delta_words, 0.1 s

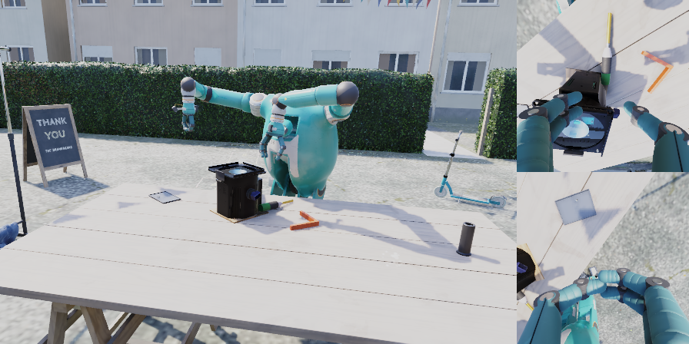R -344 287 1819, 0 100 0, -49 0 87, 0, tips 0 -4 128, 12 3 129, -12 3 130. L 67 336 1534, -13 98 -14, 73 0 -69, 58, tips 0 38 145, 12 -37 147, -12 -37 146. Base. Camera 587, 1 26 97, 100 -3 0

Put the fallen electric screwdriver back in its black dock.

R left 1 down 1 near 1 tipaway 0t500502498i500499499m500498499 L left 1 down 1 near 1 tipaway 0 open 1t500500500i500500500m500500500 B469512500
